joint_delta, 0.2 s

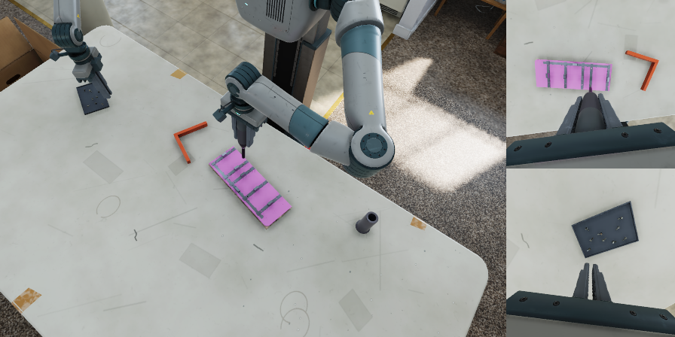R joints 94 63 -126 99 -85 55 88, 528 -430 57, -3 14 -99, -83 -56 -5, 8. L joints 74 40 -82 133 -100 97 -89, 434 155 182, -1 0 -100, -1 -100 0, 37. Torso joints 748. Base. Camera 890 501 1056, -39 -26 -88, -60 80 3

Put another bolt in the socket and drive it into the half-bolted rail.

R501525507465451532650501 L503499502501505503502463 T497 B500500500
